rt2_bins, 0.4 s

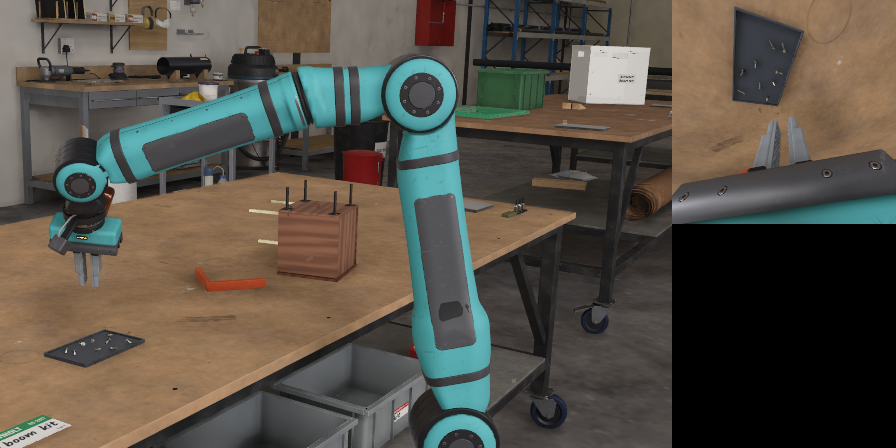R 636 294 123, 27 -30 -91, 84 54 8, 12. Base. Camera -501 1337 555, 51 -83 -21, -85 -53 3

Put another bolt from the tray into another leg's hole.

0 128 128 98 120 133 141 228 128 128 128
